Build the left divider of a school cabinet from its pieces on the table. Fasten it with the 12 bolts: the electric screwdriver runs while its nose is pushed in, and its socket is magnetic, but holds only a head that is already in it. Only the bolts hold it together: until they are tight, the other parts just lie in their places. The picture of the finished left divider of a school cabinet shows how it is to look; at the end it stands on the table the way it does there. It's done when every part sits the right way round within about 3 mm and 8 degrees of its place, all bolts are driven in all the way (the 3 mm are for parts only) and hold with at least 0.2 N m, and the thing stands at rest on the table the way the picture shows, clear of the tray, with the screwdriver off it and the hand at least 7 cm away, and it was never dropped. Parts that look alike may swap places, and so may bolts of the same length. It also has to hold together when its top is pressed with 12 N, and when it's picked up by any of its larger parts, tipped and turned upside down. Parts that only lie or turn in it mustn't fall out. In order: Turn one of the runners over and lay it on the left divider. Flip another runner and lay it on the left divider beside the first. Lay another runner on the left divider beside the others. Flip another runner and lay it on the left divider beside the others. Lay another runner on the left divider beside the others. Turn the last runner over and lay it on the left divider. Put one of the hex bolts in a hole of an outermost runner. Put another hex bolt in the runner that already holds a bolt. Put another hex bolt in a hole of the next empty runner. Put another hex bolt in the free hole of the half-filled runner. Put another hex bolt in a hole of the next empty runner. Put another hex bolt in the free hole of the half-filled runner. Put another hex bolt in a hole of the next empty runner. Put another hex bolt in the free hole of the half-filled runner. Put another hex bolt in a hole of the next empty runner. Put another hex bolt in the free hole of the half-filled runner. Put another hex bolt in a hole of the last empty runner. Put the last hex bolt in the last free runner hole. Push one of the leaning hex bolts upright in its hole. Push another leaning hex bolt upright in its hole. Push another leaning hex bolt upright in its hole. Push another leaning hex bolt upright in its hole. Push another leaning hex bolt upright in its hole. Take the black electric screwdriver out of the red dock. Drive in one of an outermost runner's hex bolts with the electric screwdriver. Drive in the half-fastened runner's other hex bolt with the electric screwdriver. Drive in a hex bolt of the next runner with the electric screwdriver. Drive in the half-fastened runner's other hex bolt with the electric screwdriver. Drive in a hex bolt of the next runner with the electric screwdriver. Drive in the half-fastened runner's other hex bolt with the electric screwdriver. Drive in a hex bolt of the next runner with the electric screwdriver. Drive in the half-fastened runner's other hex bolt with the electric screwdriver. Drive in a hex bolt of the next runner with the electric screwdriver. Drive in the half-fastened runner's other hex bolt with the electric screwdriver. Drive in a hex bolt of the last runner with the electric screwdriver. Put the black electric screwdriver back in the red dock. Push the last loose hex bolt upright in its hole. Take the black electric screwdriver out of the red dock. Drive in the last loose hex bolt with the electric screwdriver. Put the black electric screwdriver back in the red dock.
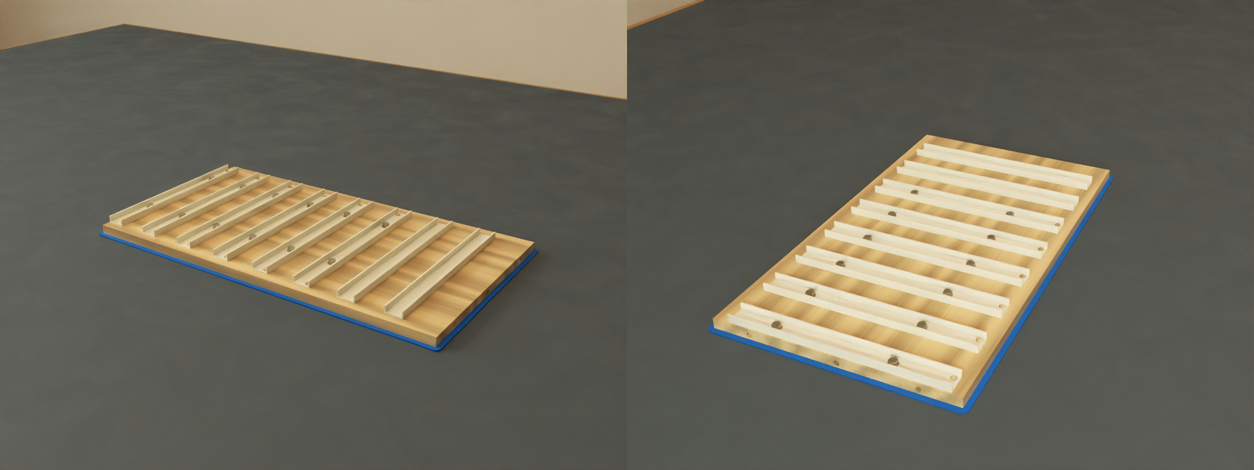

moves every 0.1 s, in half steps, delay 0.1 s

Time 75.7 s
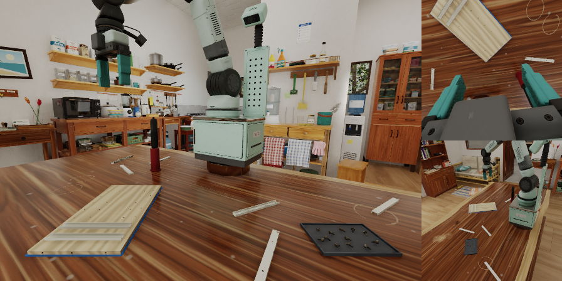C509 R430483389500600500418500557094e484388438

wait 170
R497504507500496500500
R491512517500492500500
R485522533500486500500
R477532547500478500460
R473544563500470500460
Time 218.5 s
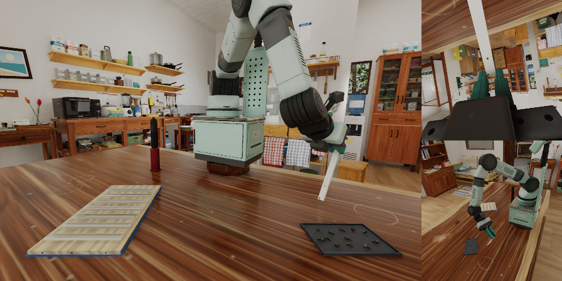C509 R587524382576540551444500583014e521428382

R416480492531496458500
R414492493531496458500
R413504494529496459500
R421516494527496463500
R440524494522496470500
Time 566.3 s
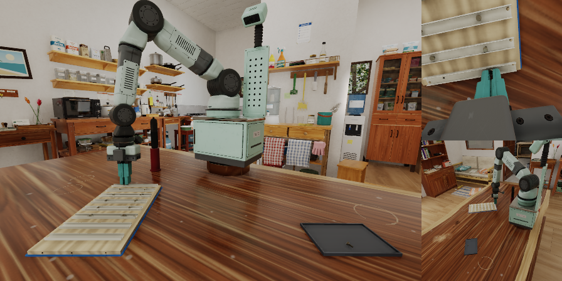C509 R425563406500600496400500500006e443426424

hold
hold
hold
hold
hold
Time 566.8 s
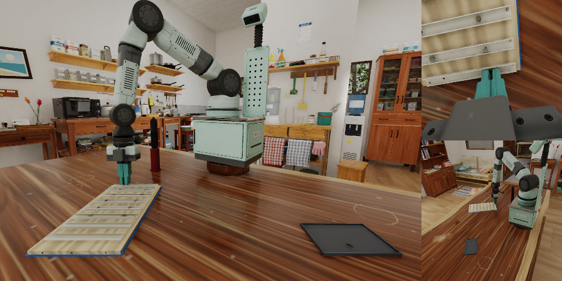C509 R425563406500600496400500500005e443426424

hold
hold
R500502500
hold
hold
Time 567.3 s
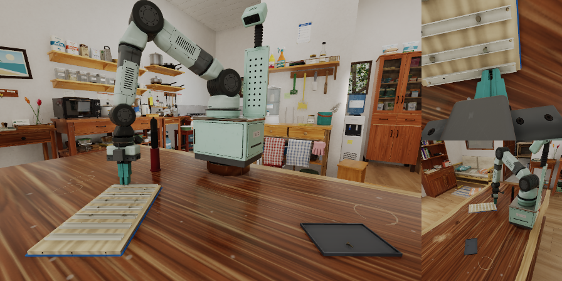C509 R425563406500600495400500500005e443426424

hold
hold
hold
R501502502
hold
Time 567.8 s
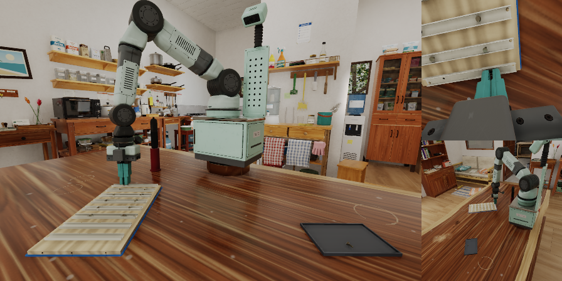C509 R425563406500600495400500500005e443426424

hold
hold
hold
hold
hold
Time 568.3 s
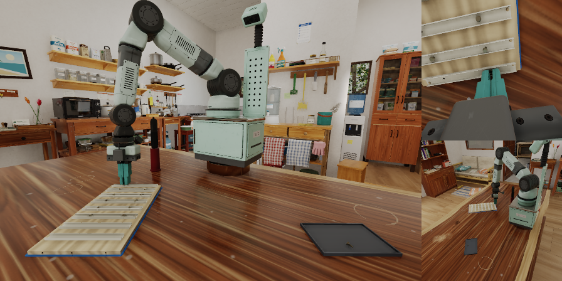C509 R425563406500600495400500500005e443426425

hold
hold
hold
R502502503
hold
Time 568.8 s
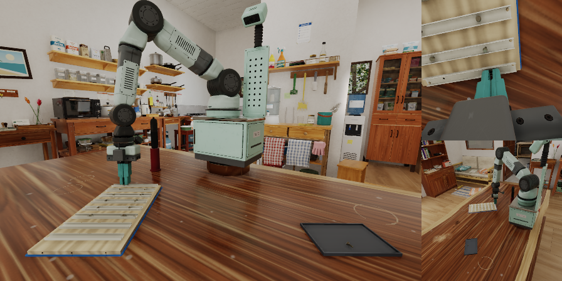C509 R425563406500600495400500500005e443426425

hold
hold
hold
hold
hold
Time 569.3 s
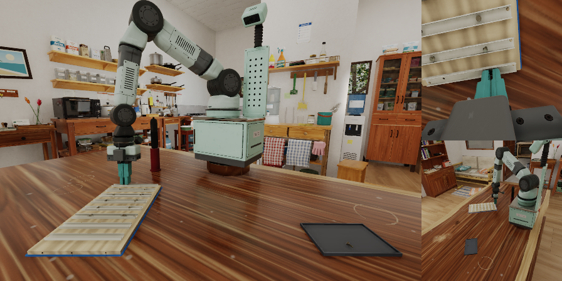C509 R425563406500600495400500500005e443426425

hold
hold
hold
hold
hold
hold
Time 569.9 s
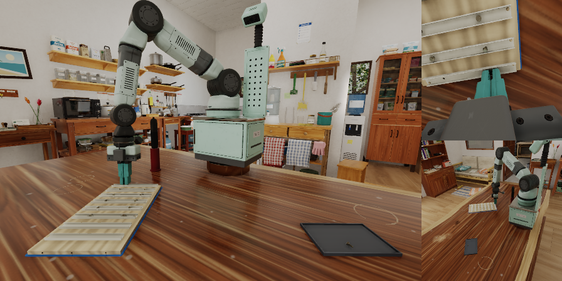C509 R425563406500600495400500500005e443426425

hold
R501502502502500499523
hold
hold
hold
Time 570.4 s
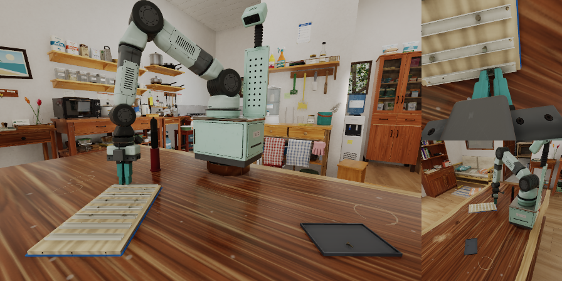C509 R425563407500600495400500501026e443426425

hold
hold
R502498499
R503492501
R508484493500498500500
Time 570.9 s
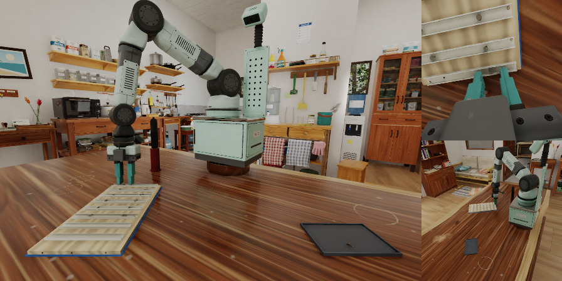C509 R426562407500600496400500500028e444425425

R520474479500496500500
R534468463500494500500
R548464448500494500500
R558466437500492500500
R563474434500490500500
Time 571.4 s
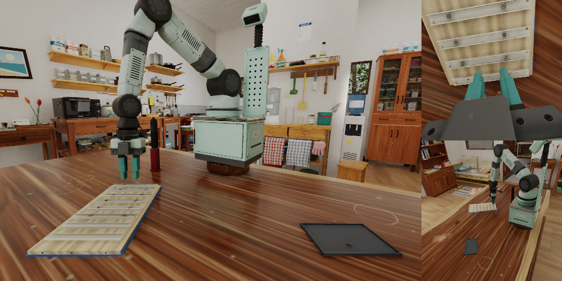C509 R434555397500600496400500496028e451420420

R572484433500490500500
R580486431500488500500
R584486431500488500500
R585486432500488500500
R586488434500488500500
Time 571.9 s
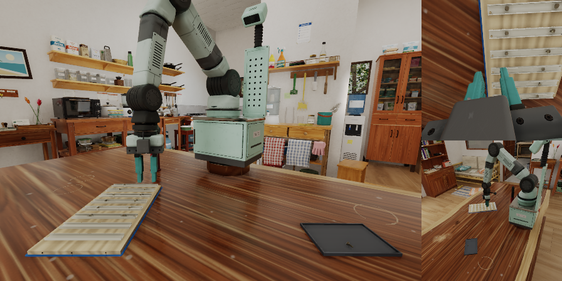C509 R455550379500600496401500485028e467415407

R589492435500488500500
R596494435499488498500
R596496442499490498500
R599498447500490500500
R600502449500488500500
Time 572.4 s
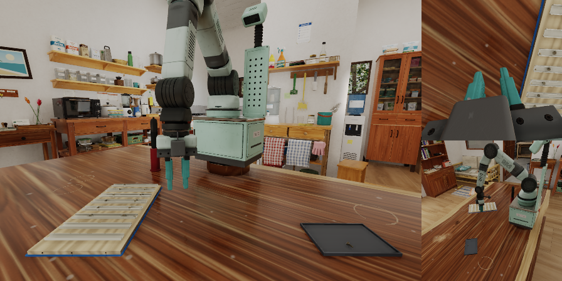C509 R480548362501600496403500475028e486414396

R600506449500488500500e579512469
R597506451500488500500
R599504455500488500500
R599506459500488500500
R604508463500488500500
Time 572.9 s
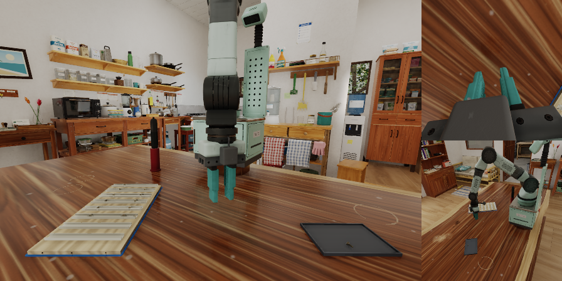C509 R508549349501600496407500464028e507417389

R603508469500488500500
R603510473500488500500
R600514472499490498500
R600518472499490498500
R599518475500488500500
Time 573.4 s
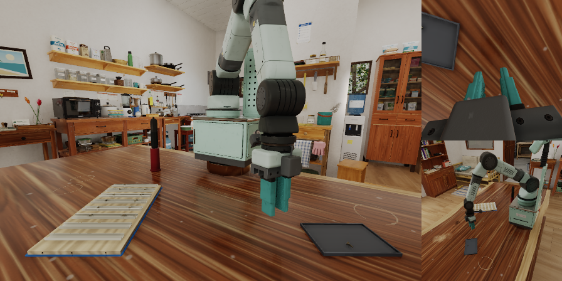C509 R535552341502600497411500455028e526423386

R596520482500488500500
R596528484500490500500
R589532489500492500500
R572532492500492500500
R549526492499494498500
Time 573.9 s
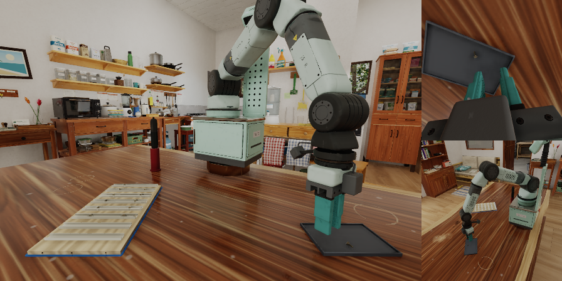C509 R562560337501600497416500446028e545436384

R525516494
R511510498
hold
hold
hold
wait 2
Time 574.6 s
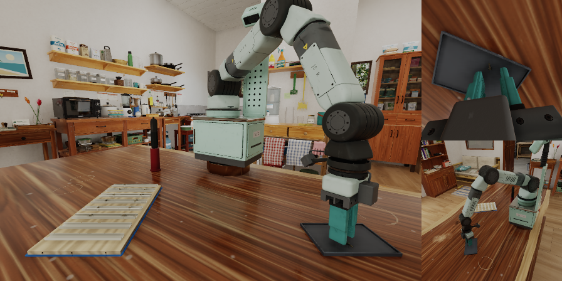C509 R565563336502600497417500445028e546439384

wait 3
R500500500500500500483
R500504500
R501506502
R501506502
R500506500500498500500
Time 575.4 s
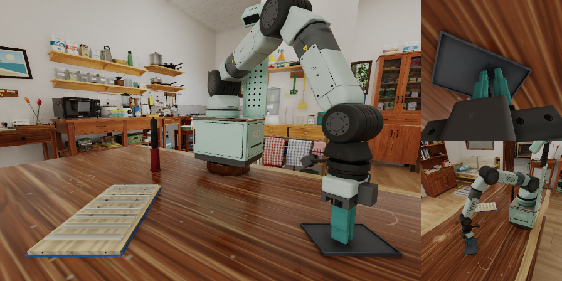C509 R566564336502600497417500445011e546440383

R500506500
R500506500
R500504500
R500502500
R500502500
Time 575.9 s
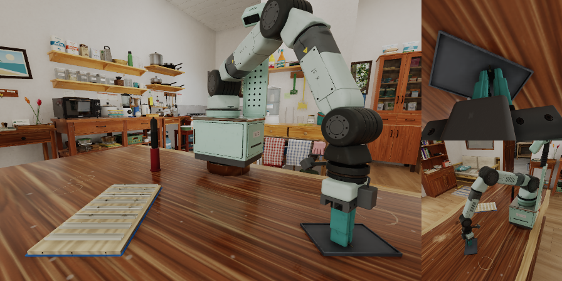C509 R566565336502600497417500444011e546441383

hold
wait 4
R500500500500500500496
hold
hold
hold
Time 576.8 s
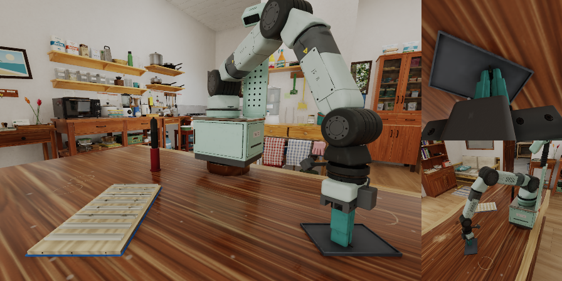C509 R566565337502600497417500444007e546441383

hold
R500500500500500500497
hold
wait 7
R498496501
R497490502
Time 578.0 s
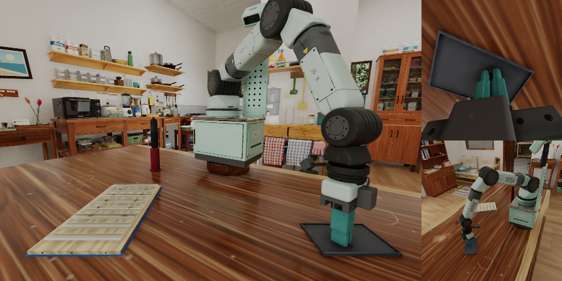C509 R565565337502600497417500444007e546441383

R485480507504502502500
R470472516509504507500
R450466530514508508500e493468511
R434464542518510510500
R419468551522512513500
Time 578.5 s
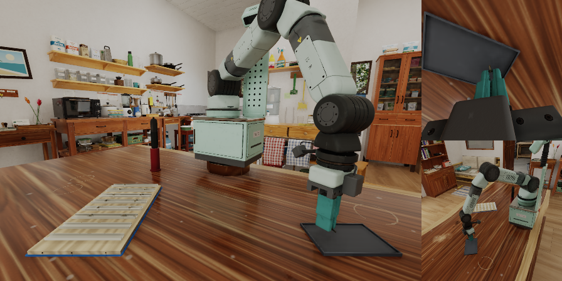C509 R557558341498600504415500448007e545435385

R405474555525514515500
R401478557527514514500
R401480560527514514500
R402484559527514514500
R400488558529514513500
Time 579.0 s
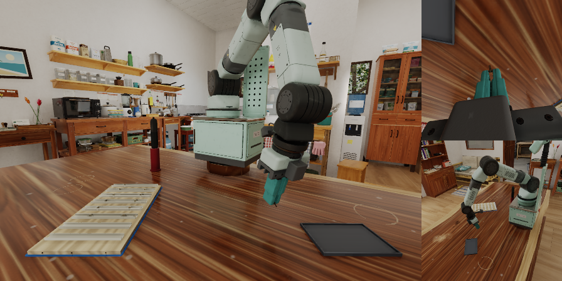C509 R529551358487594530408500460007e535428385

R396490560530514510500
R399492561530514510500
R400492562530514510500
R402492561530514510500
R400494558528514509500
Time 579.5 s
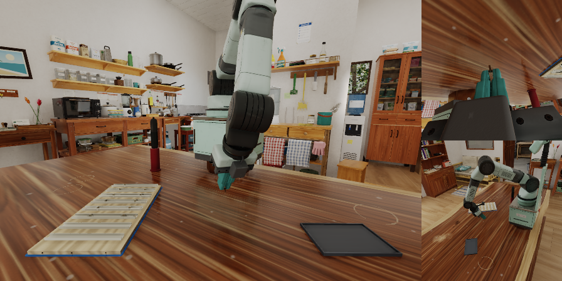C509 R502549374484581556404500473007e523431381

R400496555530512508500
R404498553530512508500e453542479
R407500551529514506500
R406502549529514506500
R400506551531514505500
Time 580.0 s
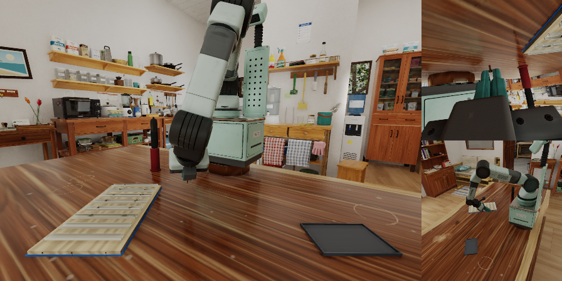C509 R475548389488561578401500485007e508442376

R406510549530512503500
R406512554530512503500e438574493
R416518550525512503500
R424522548524512502500
R440524541519508500500
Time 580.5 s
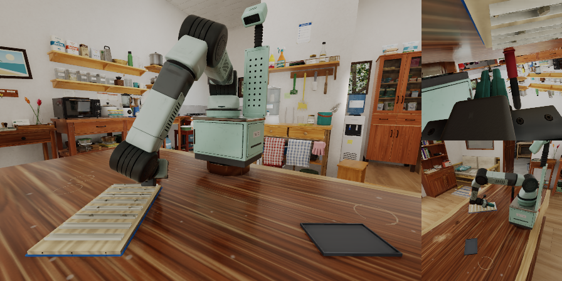C509 R452552402498539592400500497007e490462375

R458524527512506500500
R478520513507502500500
R490516506
R498510501
R500508500
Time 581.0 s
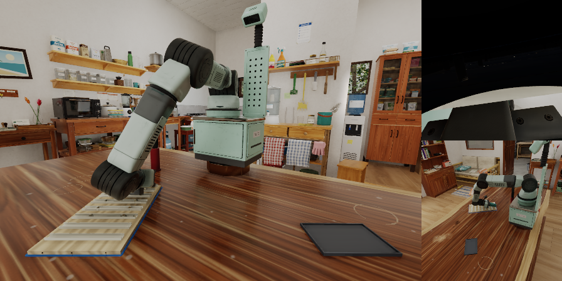C509 R446557406500533594400500500007e485471376

hold
R500502500
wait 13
R500502500
R499502498
R499504498
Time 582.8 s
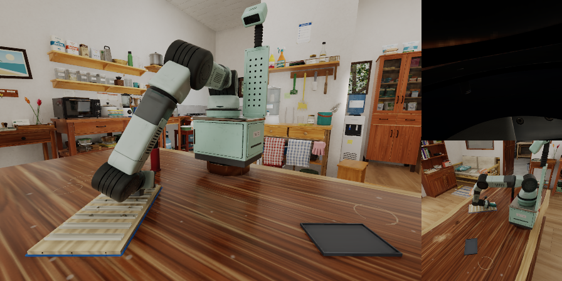C509 R446558406500533594400500500007e484471376

R500504500
hold
R500502500
hold
R500502500
R500502500
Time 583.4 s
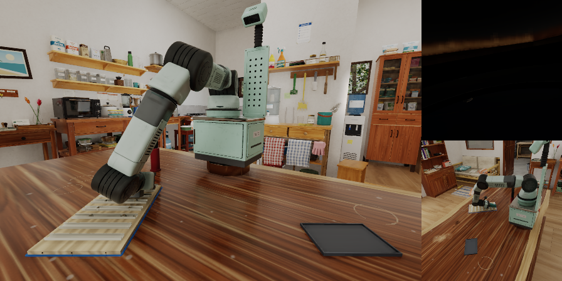C509 R446559406500533594400500500007e484472376

R500502500
R500502500
hold
hold
hold
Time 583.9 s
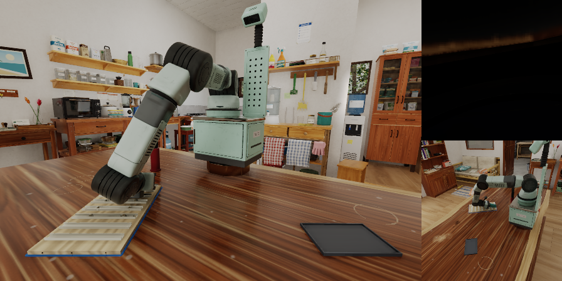C509 R446559406500533594400500500007e484473376

hold
hold
hold
hold
R500502500
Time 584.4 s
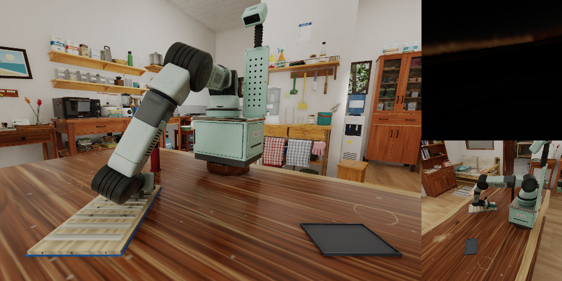C509 R446559406500533594400500500007e484473376

R500504500
R500504500
R500504500
hold
R500502500
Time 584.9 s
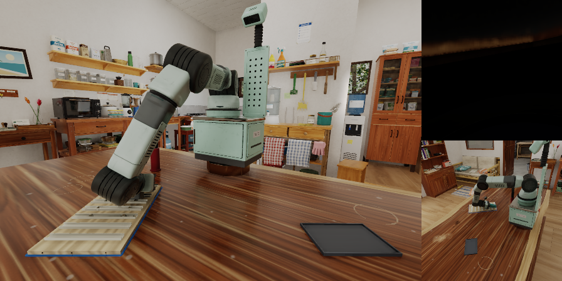C509 R446560406500533594400500500007e484473376

hold
hold
hold
hold
hold
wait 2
